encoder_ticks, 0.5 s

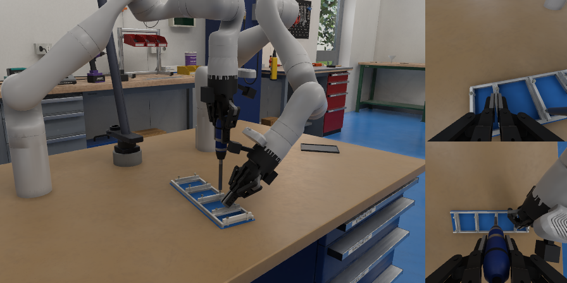R joints 78 53 76 80 -51 85 -108, 454 28 191, 0 0 -100, 97 -24 0, 31. L joints 10 59 -10 78 -40 58 -55, 531 -11 49, -27 -61 -74, -91 41 0, 4. Camera 1093 -584 408, -71 65 -26, 67 74 1
2933,2651,2908,2959,1467,3011,818,31,2159,2721,1930,2934,1594,2703,1419,4

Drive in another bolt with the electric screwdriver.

2932,2657,2903,2968,1462,2999,822,0,2159,2721,1930,2934,1594,2703,1419,7
